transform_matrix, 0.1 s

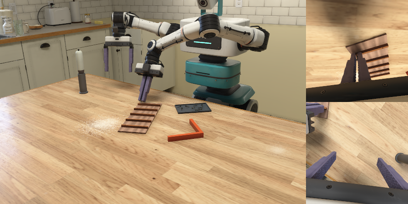R 424 -328 889, 21 11 -97, 46 -89 0, 117. L 492 -107 793, 55 13 -82, -23 97 0, 6. Base. Camera 1455 799 1275, -71 -62 -35, -65 76 -3
right matrix: 0.864 0.458 0.210 0.424 0.446 -0.889 0.108 -0.328 0.236 0.000 -0.972 0.889; gripper: 0.117
left matrix: -0.801 -0.228 0.554 0.492 -0.189 0.974 0.128 -0.107 -0.569 -0.002 -0.823 0.793; gripper: 0.006
base: 0.000 0.000 0.000

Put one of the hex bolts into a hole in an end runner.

right matrix: 0.864 0.458 0.210 0.424 0.446 -0.889 0.108 -0.327 0.236 0.000 -0.972 0.889
left matrix: -0.801 -0.228 0.554 0.492 -0.189 0.974 0.128 -0.107 -0.569 -0.002 -0.823 0.790; gripper: 0.005
